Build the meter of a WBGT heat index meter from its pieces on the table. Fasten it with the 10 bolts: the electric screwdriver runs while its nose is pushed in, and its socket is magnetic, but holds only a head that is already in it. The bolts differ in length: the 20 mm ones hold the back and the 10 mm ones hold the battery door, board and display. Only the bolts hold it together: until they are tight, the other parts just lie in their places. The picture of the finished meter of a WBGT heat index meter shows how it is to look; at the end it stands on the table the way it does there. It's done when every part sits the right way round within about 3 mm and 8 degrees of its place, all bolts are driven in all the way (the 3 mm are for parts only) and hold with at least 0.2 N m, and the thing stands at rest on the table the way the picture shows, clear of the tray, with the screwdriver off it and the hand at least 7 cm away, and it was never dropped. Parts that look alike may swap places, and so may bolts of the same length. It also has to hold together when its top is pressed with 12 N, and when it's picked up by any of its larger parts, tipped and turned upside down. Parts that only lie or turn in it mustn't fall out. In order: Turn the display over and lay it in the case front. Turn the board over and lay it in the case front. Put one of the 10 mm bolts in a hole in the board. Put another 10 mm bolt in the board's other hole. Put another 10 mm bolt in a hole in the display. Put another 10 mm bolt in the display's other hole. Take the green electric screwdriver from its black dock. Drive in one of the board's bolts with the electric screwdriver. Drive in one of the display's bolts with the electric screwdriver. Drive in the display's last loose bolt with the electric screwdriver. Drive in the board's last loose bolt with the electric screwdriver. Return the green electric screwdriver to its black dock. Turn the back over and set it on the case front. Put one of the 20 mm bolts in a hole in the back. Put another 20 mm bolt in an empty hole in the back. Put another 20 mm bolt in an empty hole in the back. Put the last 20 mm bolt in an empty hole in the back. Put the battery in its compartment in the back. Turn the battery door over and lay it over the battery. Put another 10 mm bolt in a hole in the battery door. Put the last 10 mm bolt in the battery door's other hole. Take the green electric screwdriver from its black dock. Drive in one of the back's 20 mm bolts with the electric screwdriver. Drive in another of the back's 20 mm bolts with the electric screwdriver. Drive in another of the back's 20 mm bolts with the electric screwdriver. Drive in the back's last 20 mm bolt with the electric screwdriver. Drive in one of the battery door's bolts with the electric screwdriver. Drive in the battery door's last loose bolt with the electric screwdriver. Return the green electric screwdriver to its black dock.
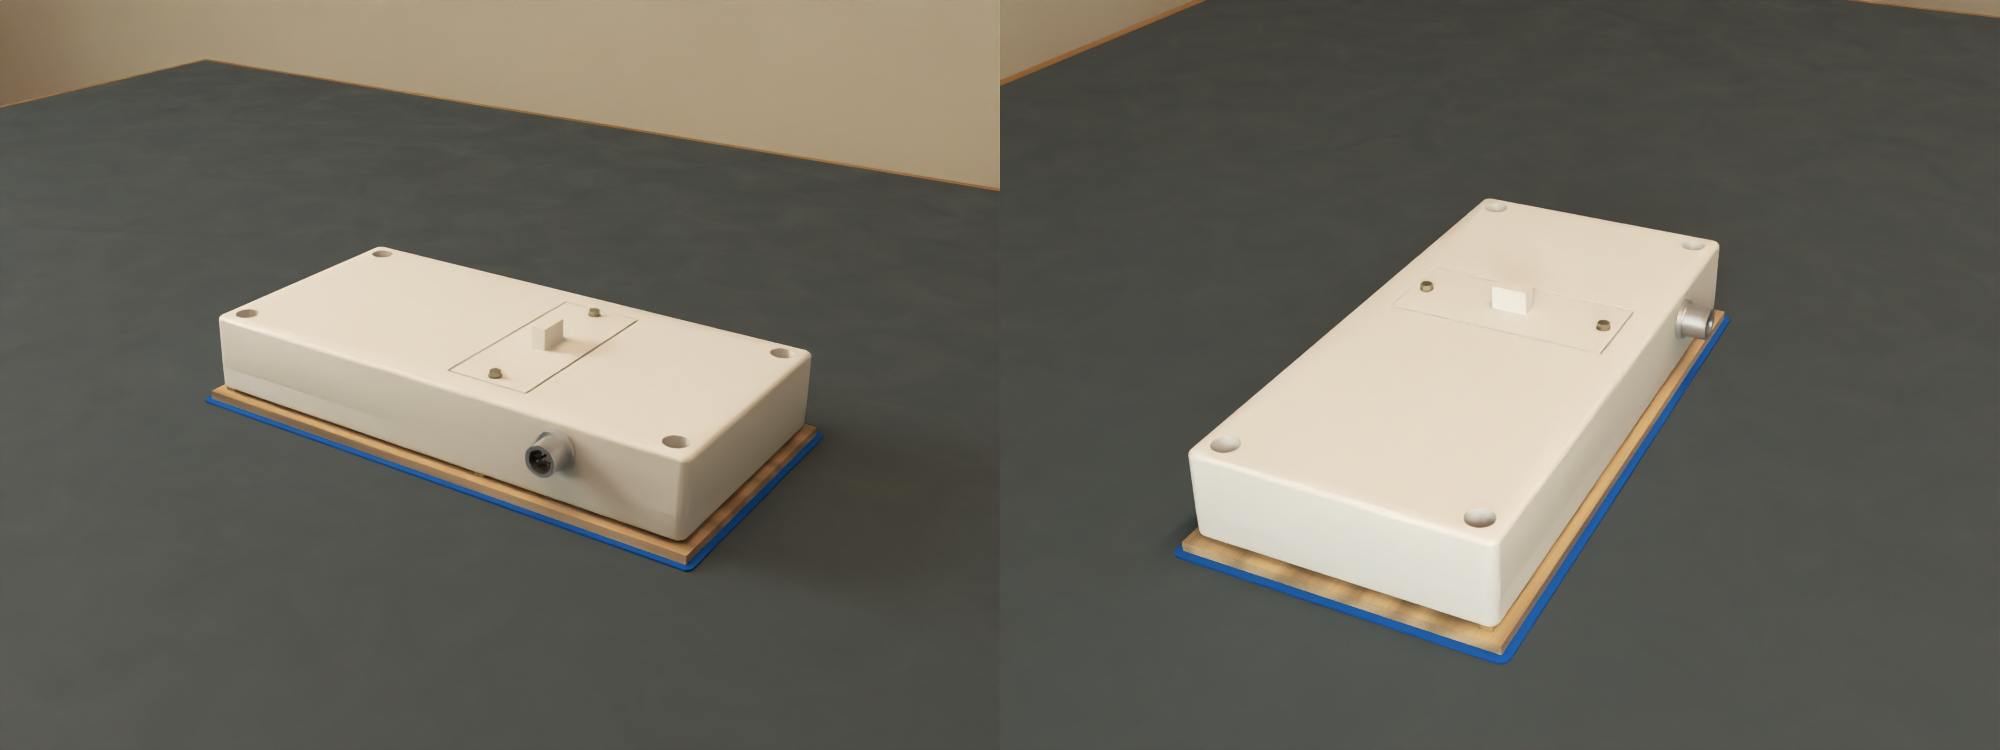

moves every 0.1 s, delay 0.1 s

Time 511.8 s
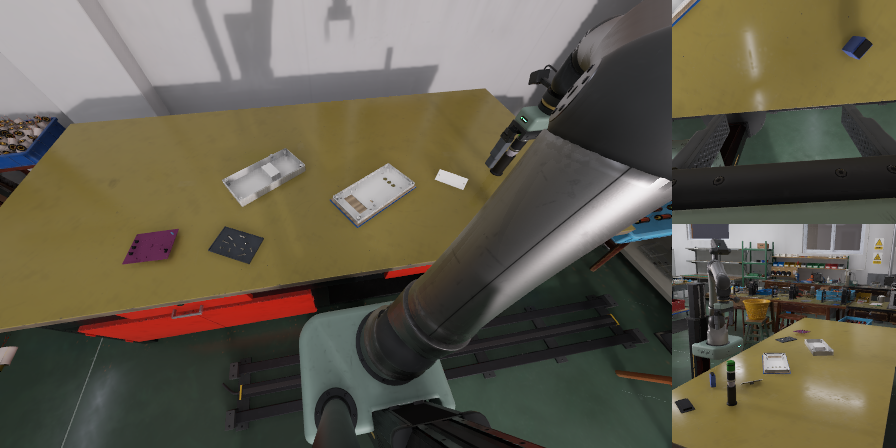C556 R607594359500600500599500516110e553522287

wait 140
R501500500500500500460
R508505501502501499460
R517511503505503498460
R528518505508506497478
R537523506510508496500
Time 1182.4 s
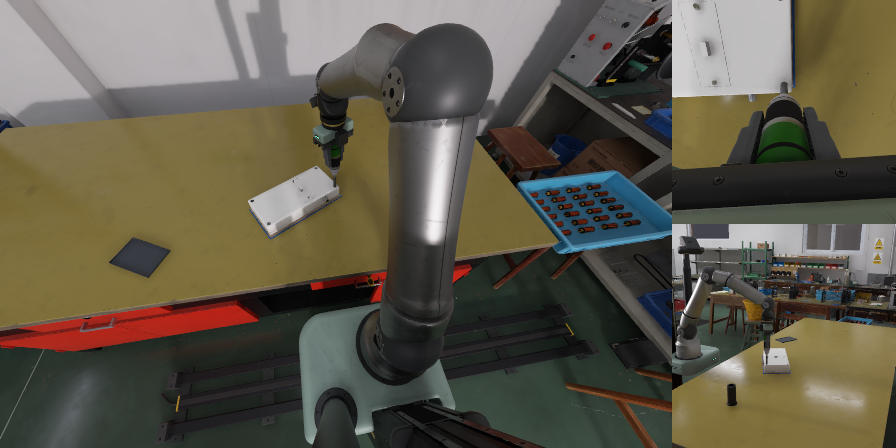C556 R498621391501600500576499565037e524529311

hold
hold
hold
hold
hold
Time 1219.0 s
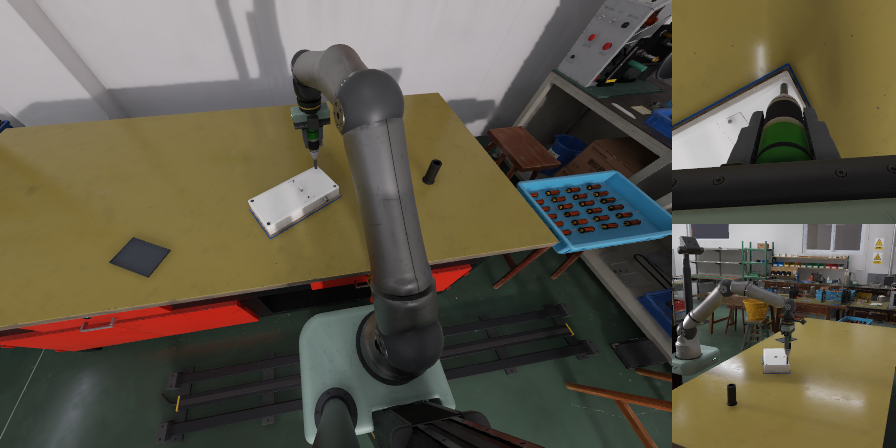C556 R481623414500600501597500526036e511546330

hold
hold
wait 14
R500504499499499500500
R500501500499497500500
R500497500500497499500
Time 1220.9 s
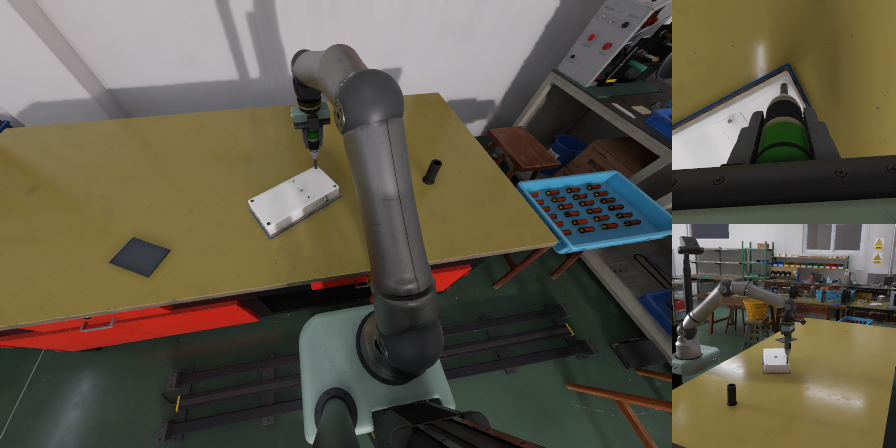C556 R481623414500600501596500527036e511546330

R500494500
R500493499500499500500
hold
R500496500
R500499500499500500500
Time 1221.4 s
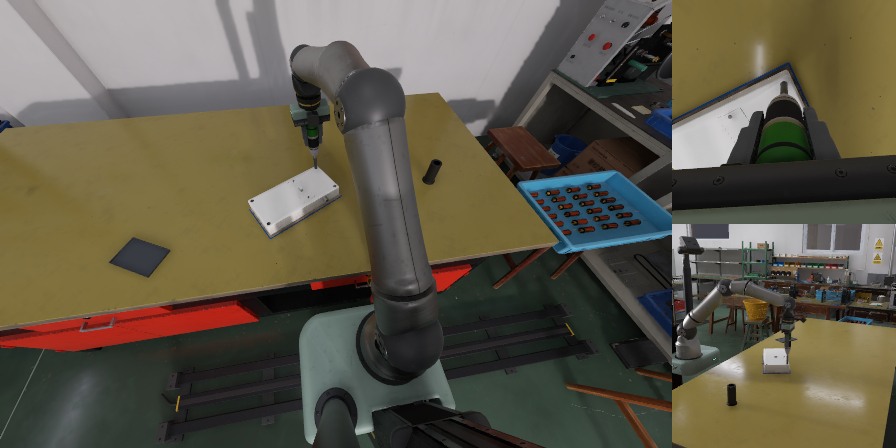C556 R481621414500600501596499529036e512545330

R500499500
hold
hold
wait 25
R500493499
R500483499
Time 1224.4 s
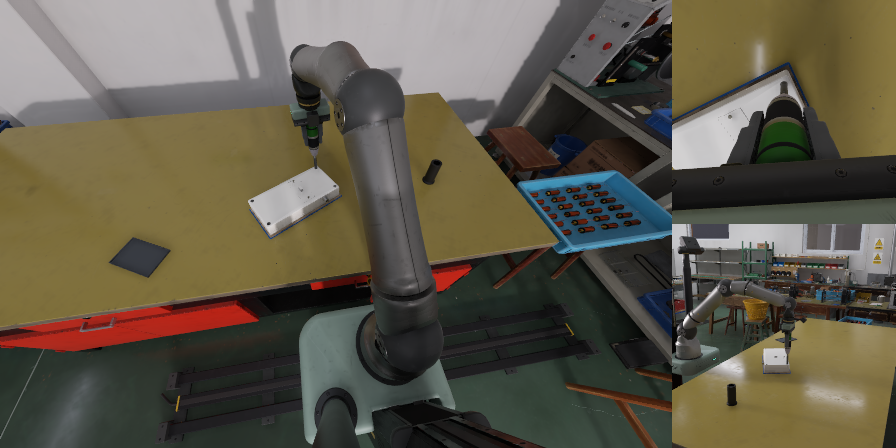C556 R481620414500600500596500529036e512545330

R494475493500505500500
R484474485499513500500
R475475479500519500500
R471478475500523500500
R470482473500523500500
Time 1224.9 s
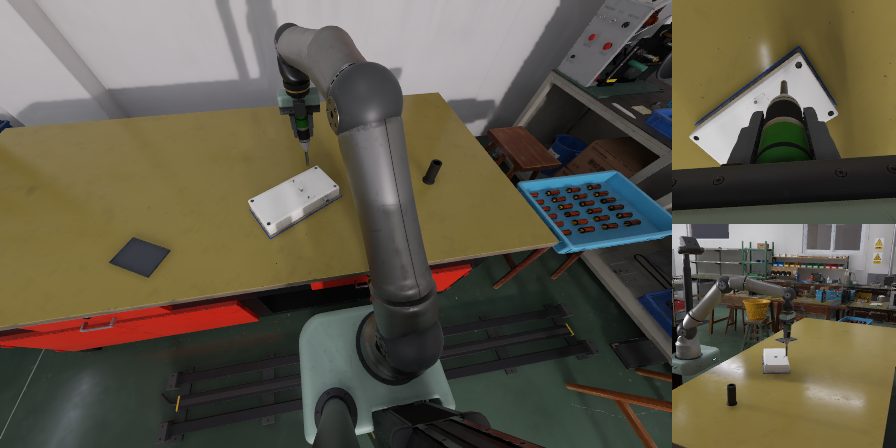C556 R473608407500600500600500508037e509542325

R472485474500522500500
R479494480499517500500
R488507489499509500500
R495511496500504501500
R498504498
